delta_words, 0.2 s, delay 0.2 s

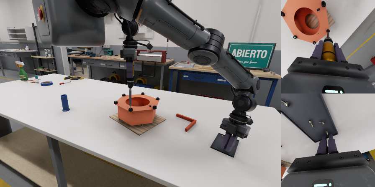R 391 431 522, -22 97 -14, 55 0 -83, 9. L -46 146 691, 0 100 0, -9 0 -100, 35. Base. Camera 1221, 1 33 94, 100 -2 0

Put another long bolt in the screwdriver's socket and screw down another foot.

R right 3 down 9 away 2 tipaway 0 open 1 L right 3 down 3 close 35 B500500500
